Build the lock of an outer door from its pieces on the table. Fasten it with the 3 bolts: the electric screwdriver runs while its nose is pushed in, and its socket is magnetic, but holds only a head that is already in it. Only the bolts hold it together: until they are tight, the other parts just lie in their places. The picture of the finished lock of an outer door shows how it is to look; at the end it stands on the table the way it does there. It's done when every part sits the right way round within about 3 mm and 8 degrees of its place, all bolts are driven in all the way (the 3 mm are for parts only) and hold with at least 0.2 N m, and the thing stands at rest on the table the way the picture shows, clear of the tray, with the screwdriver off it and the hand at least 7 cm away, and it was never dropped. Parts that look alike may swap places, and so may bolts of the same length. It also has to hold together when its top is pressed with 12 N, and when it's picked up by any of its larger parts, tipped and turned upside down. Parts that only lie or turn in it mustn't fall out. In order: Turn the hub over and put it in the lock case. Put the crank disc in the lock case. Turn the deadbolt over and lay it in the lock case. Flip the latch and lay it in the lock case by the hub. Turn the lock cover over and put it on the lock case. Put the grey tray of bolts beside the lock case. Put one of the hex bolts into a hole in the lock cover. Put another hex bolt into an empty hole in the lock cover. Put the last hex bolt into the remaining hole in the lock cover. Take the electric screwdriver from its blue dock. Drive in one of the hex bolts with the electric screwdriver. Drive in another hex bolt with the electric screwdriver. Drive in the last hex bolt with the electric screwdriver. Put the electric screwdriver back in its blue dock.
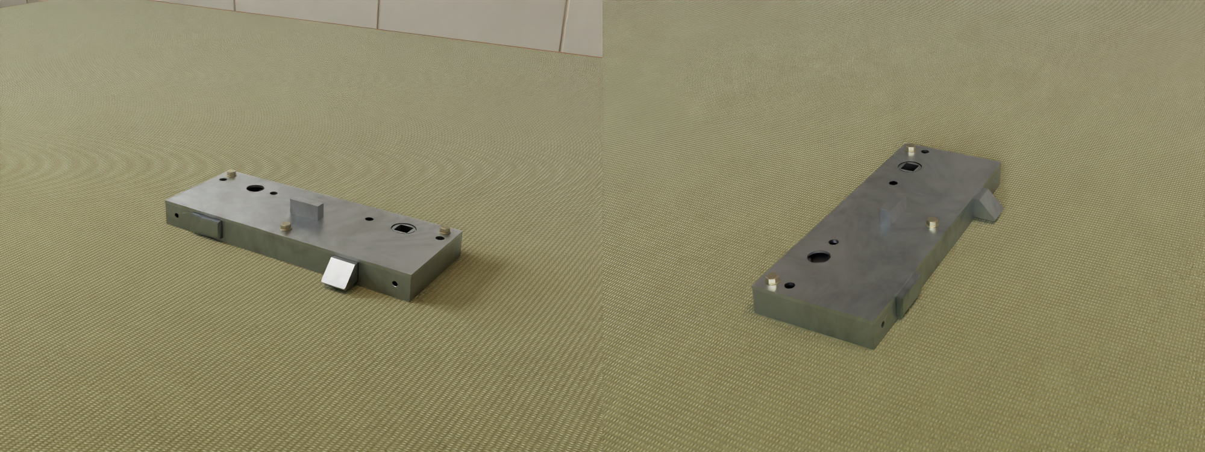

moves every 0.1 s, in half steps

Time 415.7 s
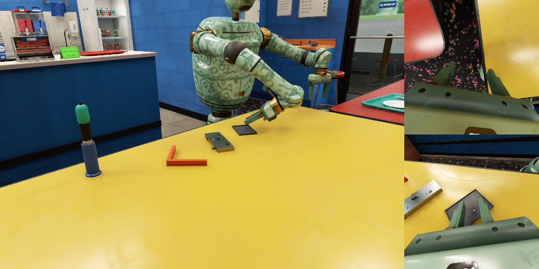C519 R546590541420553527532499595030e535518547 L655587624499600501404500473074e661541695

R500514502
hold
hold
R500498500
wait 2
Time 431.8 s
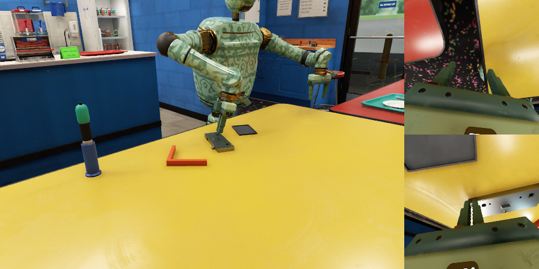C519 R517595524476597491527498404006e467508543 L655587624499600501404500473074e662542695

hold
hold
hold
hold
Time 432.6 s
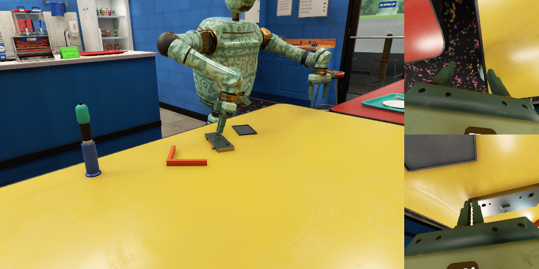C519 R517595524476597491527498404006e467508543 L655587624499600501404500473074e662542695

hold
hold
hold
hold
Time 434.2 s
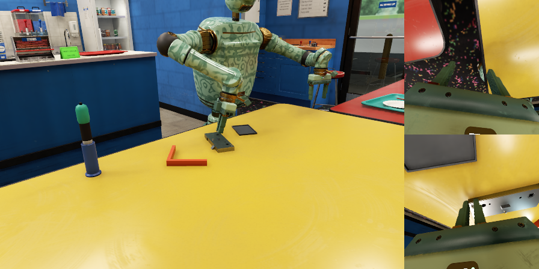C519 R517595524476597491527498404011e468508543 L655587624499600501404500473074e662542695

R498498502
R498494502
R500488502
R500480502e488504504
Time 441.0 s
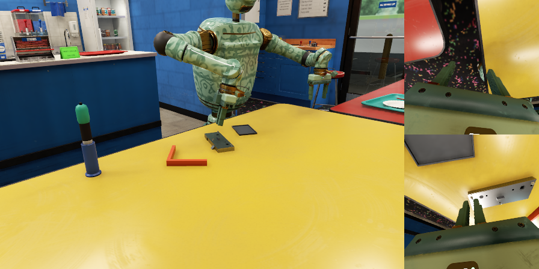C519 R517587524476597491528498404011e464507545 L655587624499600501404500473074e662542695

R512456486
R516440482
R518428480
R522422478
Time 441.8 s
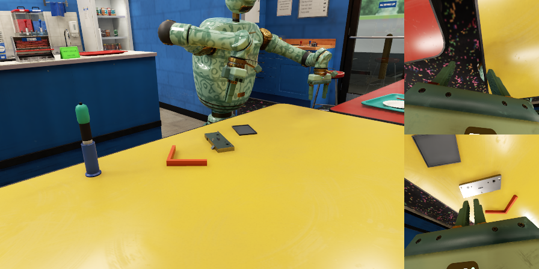C519 R525560515476597492527498404011e470496543 L655587624499600501404500473074e662542695

R512468486
R506482494
R502492498
hold
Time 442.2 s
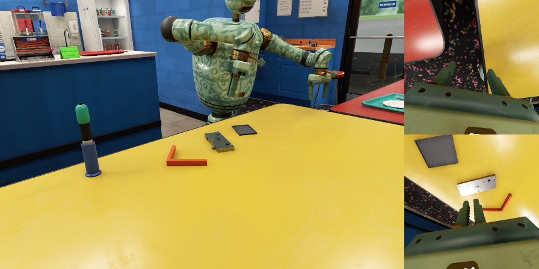C519 R527555513476597492527498404011e472494543 L655587624499600501404500473074e662542695

hold
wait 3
B500497500
B500491500
B500484500
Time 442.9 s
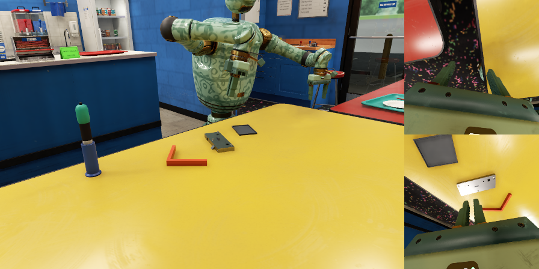C519 R526555512476597491527498404011e471494542 L654587623499600501404500473074e661542694

B500478500
B500472500
B500466499
B500460499
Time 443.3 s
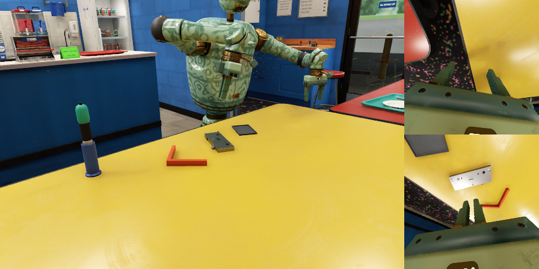C519 R517555504476597491527498404011e462494534 L645587615499600501404500473074e652542686

B500455500
B500451500
B500447499
B500443499
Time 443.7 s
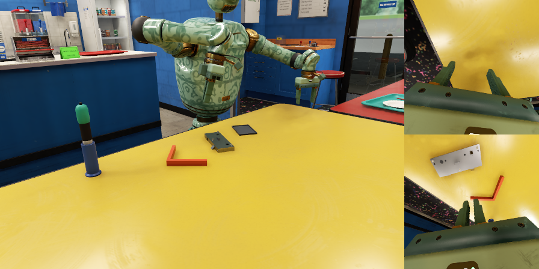C519 R501555491476597491527498404011e447494521 L630587601499600501404500474074e636542672

B500439500
B500437500
B499436499
B499435499
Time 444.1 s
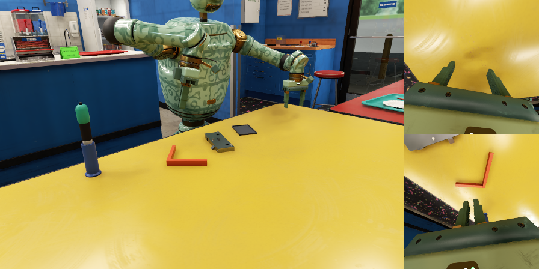C519 R481555474476597492527498404011e426494504 L609587584499600501404500474074e616542655

B500434499
B500435499
B500436499
B500438500
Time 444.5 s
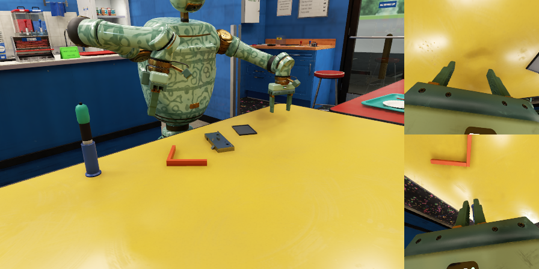C519 R459555456476597492527498404011e405494486 L588587565499600501403500474074e595542636

B500440500
B500443499
B500446499
B500451500
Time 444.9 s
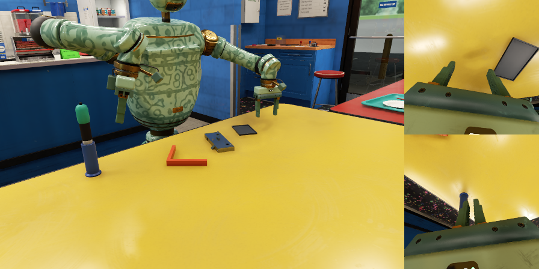C519 R440555440476597492527498404011e386494470 L569587549500600501403500474074e577542620

B500456500
B500461499
B500466499
B500472500
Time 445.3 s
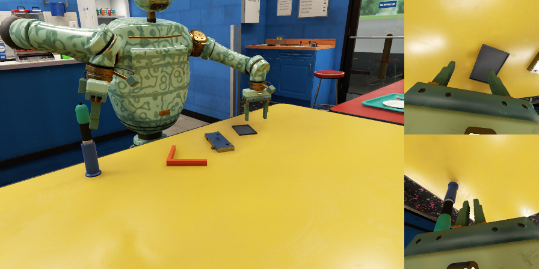C519 R427555429476597492526498404011e372494459 L556587538500600501403500474074e564542609

B500479500
B500485500
B500492500
hold
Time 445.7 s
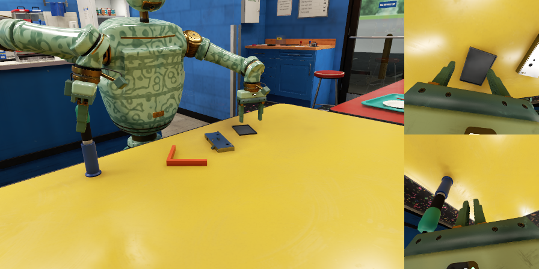C519 R421555424476597492527498404011e367494455 L551587534500600501403500474074e558542605

hold
hold
hold
hold
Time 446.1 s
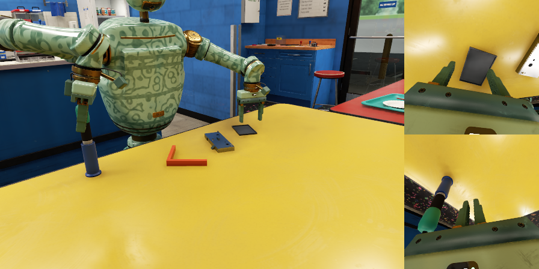C519 R422555424476597492526498404011e367494455 L551587534499600501403500474074e558542605

hold
hold
hold
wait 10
R500496502
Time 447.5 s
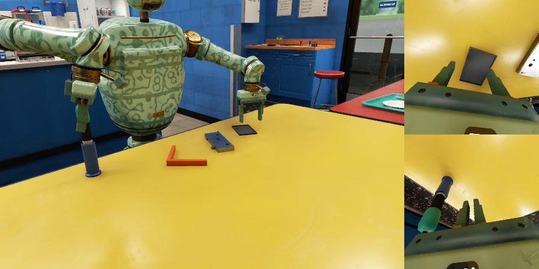C519 R422555424476597492526498404011e367494455 L551587534499600501403500474074e558542605

R498486504
R498470506500502498500
R496450510500504496500
R494432516500506494500
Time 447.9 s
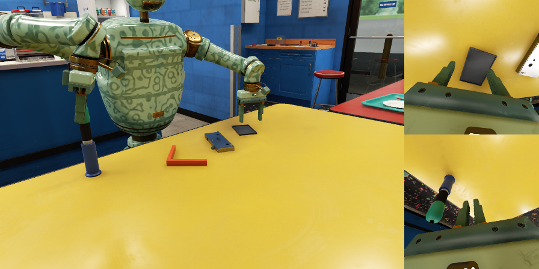C519 R421547426478597492525498403011e366492456 L551587534499600501403500474074e558542605

R494420522500508494500
R494414528500510492500
R492416532502512492500
R488424538502516490540
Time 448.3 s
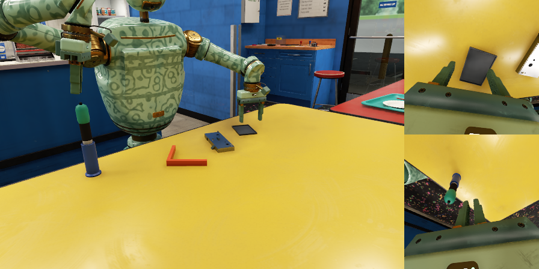C519 R420530432484598494517497401012e362487460 L551587534499600501403500474074e558542605

R486440544502520486540
R486462550504520486536
R486494554504520486500
R486524550504520486500
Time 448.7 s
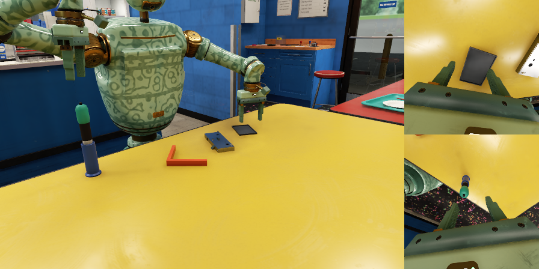C519 R417525442494600497502497400062e354489463 L551587534499600501403500474074e558542605

R486548542504518488500
R490554530504514490500
R494544520
R498528510502504496500
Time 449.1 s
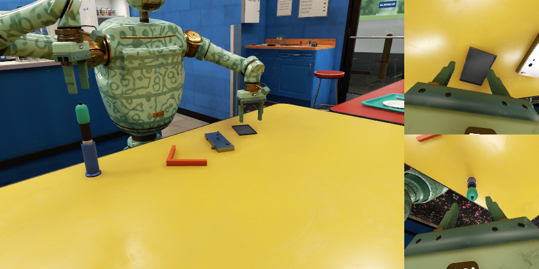C519 R415534447500600499494499400062e347498465 L551587534499600501403500474074e558542605

R498512506
R498502502
hold
hold
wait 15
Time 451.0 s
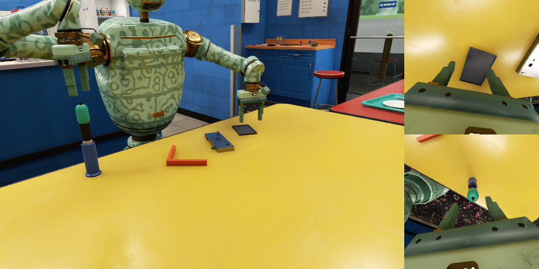C519 R415535448501600500493500400062e347499466 L551587534499600501403500474074e558542605

R500504500
R498512498
R496526498
R496540498
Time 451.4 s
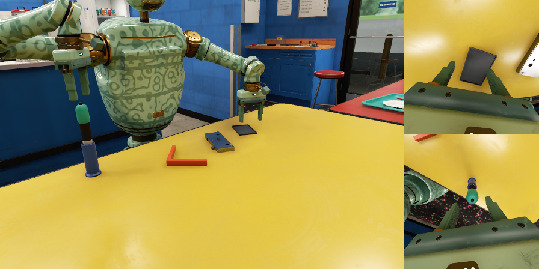C519 R415539447500600500493500400062e346500466 L551587534499600501403500474074e558542605

R498552498
R498560498
R498564498
R498562500
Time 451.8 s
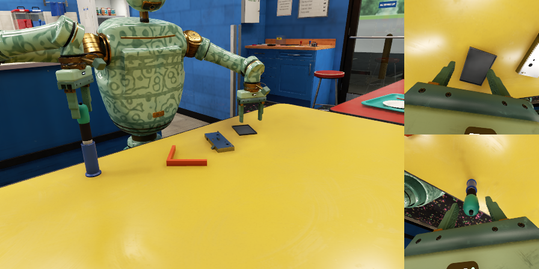C519 R415553447500600500493500400062e345504467 L551587534499600501403500474074e558542605

R498552500
R500540502
R500526502
R500514500
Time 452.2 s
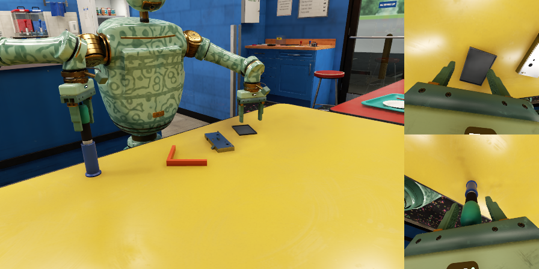C519 R415560447500600500493500400062e344507467 L551587534499600501403500474074e558542605

hold
hold
R500500500500500500496
hold
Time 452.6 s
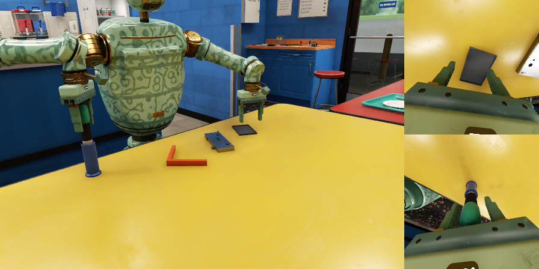C519 R415561447500600500493500400058e344507467 L551587534499600501403500474074e558542605

R498498502500500502496
R498498502
R500498500500500500496
hold
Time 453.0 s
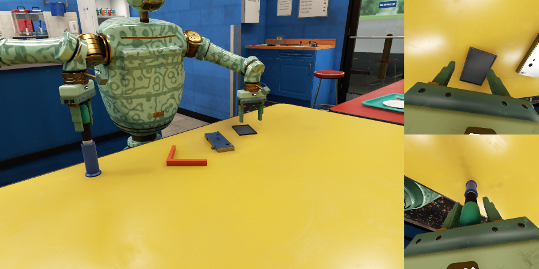C519 R414561447500600500493500400051e344507467 L551587534499600501403500474074e558542605

R500500500500500500496
R500500502
R500498502500500500496
hold
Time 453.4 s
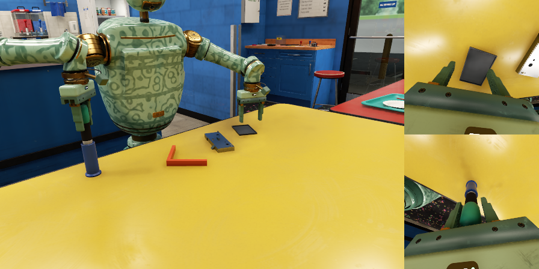C519 R415561447500600500493500400043e344507467 L551587534499600501403500474074e558542605

R500500500498500500496
hold
R498500502500500500496
hold
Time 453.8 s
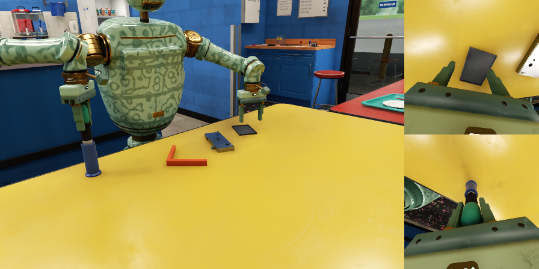C519 R414561447500600499493499400035e344507467 L551587534499600501403500474074e558542605

R500498500500500500496
R500498500
R500496500
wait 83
R500498500500500498490
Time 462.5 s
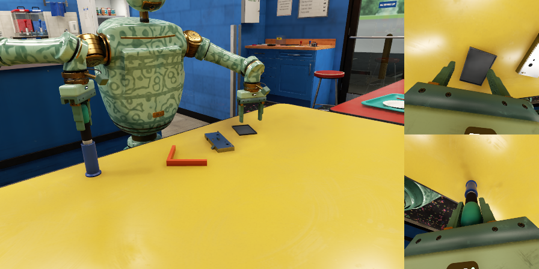C519 R414561447499600500493499400035e344507467 L551587534499600501403500474074e558542605

R500492500 L498494500500492502500
R502486500 L494488498498480504460
R500472502 L490480494498462506460
R500456502 L486474490498446508460
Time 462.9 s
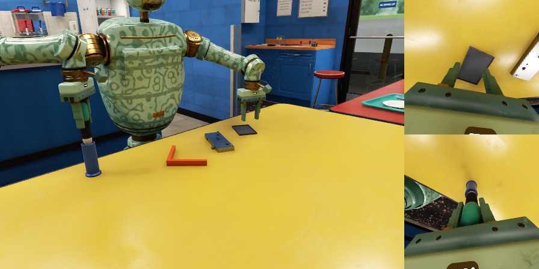C519 R415558447500600500493500400034e344506467 L550585533497600500408497460037e559540605

R500438502 L486472486498434512475
R502424502 L484474484500428514500
R502416502e510468496 L482478484502424516500
R502414502500502502500 L482480484502424516500e504486496
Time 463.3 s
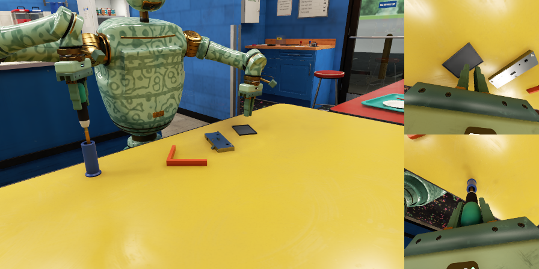C519 R415543447500600500493500400034e345502466 L546580530489599496441490420012e560535603

R514422510500510502500e520460492 L482482486504424518500
R530438522500520500500 L482484486506426518500
R550456534498532500500 L484484484508426518500
R564476548500542500500 L482486484510426520500
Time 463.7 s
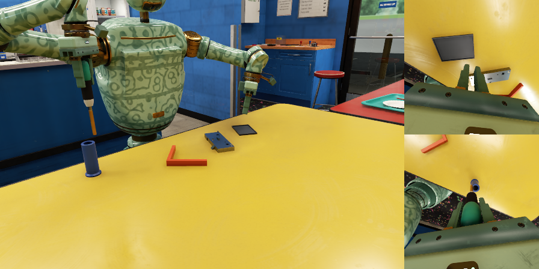C519 R421530451500600499479499402034e351494463 L542577527480597491494489401012e562533602

R574492558500550500500 L482488484512426522500
R578500564500552498500 L484490484514426522500
R580504566500554498500 L482494486514428522500
R582506566502554498500 L480494486516428522500
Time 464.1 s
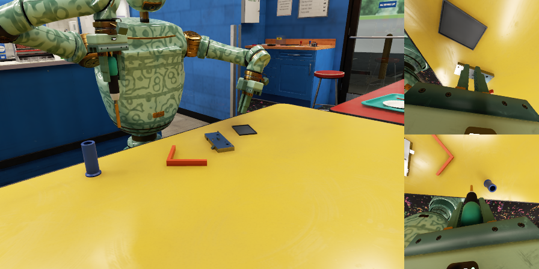C519 R437530463499600498444498417034e366488458 L538575523471595486548502412012e562531602

R582510566502554498500 L480496486518430524500
R580512564500554498500e592484482 L482496484520430526500
R578514560500554498500 L482498486522430526500
R576516558502554498500 L482498486522432526500
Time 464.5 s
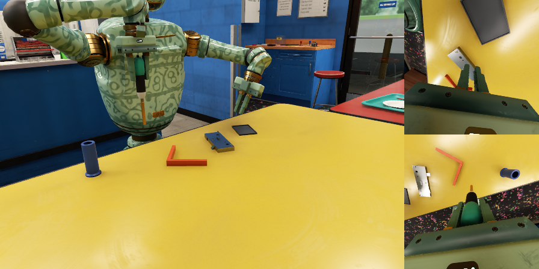C519 R454532476499600498416498445034e386484453 L534574520462591482583525449012e562529601

R574516556502552498500 L482502484524432528500
R574514556500550500500 L482502482526432528500
R572516558500550500500 L482504484528434528500
R572518560500550498500 L482506486530436530500
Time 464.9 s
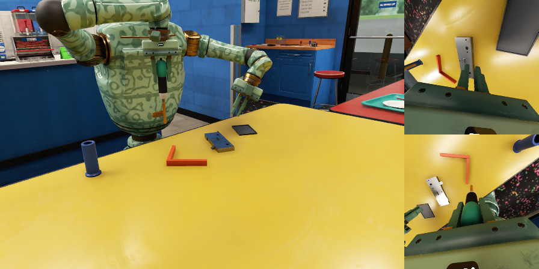C519 R469536487498600499402498480034e407485454 L530575516454586478588547501012e562529600

R574520558502548498500 L482508486530436530500
R576522558502548498500 L480510484532438530500
R576524556500548498500 L482512484534438532500
R574524556500548498500 L482514484536440532500
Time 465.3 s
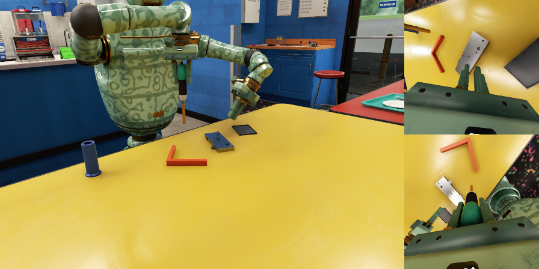C519 R485541499499600499401499515034e426488459 L526577512446580475563559550012e562530598

R574526556500548498500 L482516486536440532500
R574528556500550498500 L482516484538442534500
R574532556502550498500 L484518486538444534500
R574534554502548498500 L484518484540444534500
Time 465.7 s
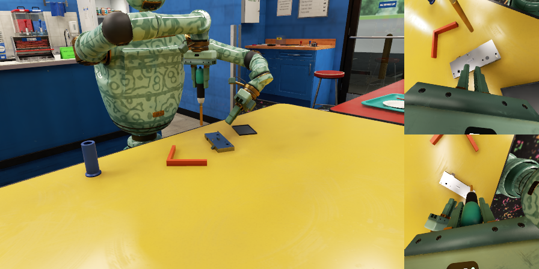C519 R500547511499600500413499549034e444494468 L523581508438573471519549585012e561531596

R568534552500546498500 L484524484542446536500
R560532546500542498500 L482526484542448536500
R544526534500532498500 L482530486540452534500
R528516522500520498500 L484530488538458530500
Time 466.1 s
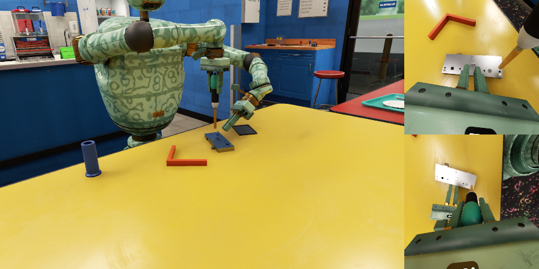C519 R513554521499600500431499572034e455499479 L520587504432566468475520595012e560534593

R514508512500510498500 L488524492530468524500
L490516494518480516500
L496508498508490508500
L498502500
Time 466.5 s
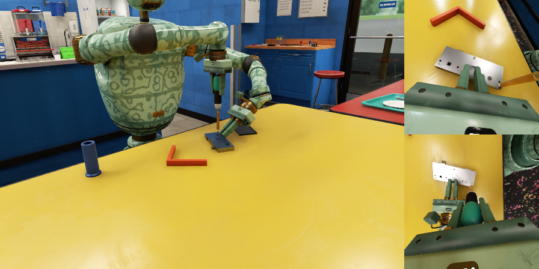C519 R515555522500600500434500575034e457501481 L518591503429562466457500591012e559536592

hold
hold
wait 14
L500500500
L500502500
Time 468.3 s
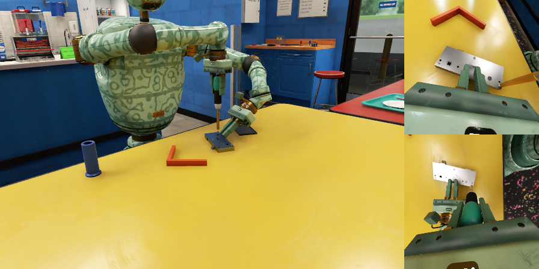C519 R515555522500600500434500575034e457501480 L518591503429562466457501590012e559536592

L498504500
L498504500
L498504500
L500504502
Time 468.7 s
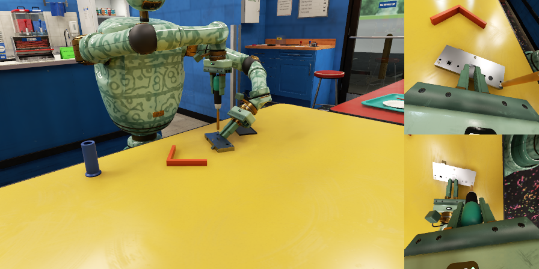C519 R515555522500600500434500575034e457501480 L518592503429562466457500590012e559537592

L500504502
L498504500
L498504500
hold
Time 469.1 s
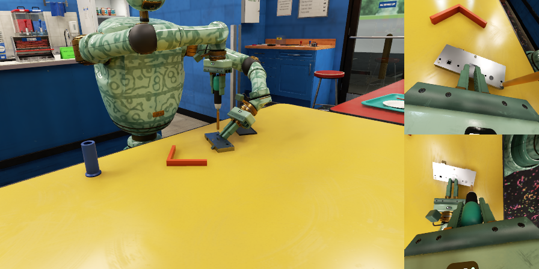C519 R515555522500600500434500575034e457501480 L518593503429562466457501590012e559537592

hold
hold
L498504502
hold
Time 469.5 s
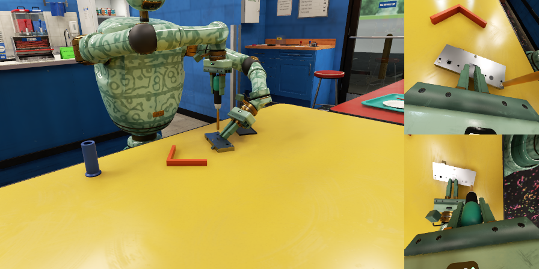C519 R515555522500600500434500575034e457501480 L518593503429561466457501590012e559538592

Le494522506
L498506502
hold
L498504502
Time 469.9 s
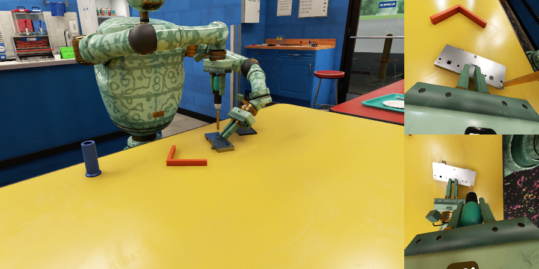C519 R515555522500600500434500575034e457501480 L518593503429561466457501590012e558540592

hold
hold
hold
hold
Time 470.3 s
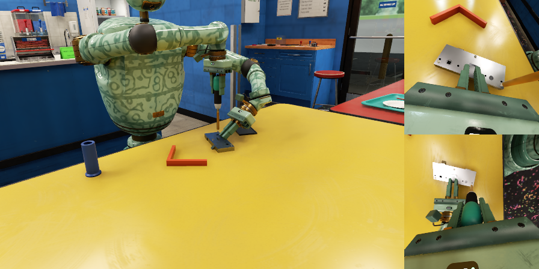C519 R515555522500600500434500575034e457501480 L518593503429561466457501590012e558540592

hold
hold
hold
hold
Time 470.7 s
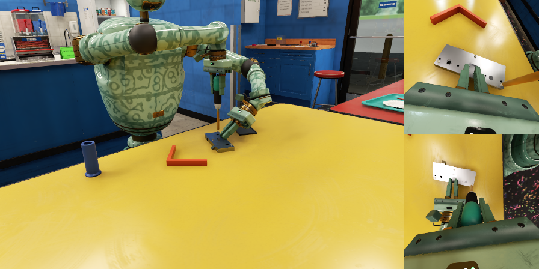C519 R515555522500600500434500575034e457501480 L518593503429561466457501590012e558540592

hold
hold
hold
hold
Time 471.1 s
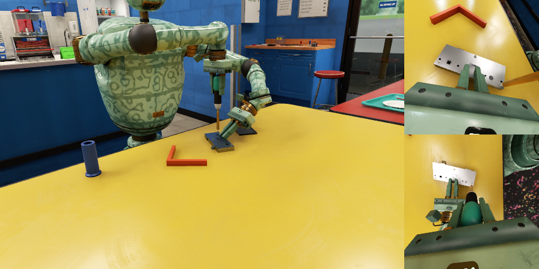C519 R515555522500600500434500575034e457501480 L518593503429561466457501590012e558540592

hold
hold
hold
hold
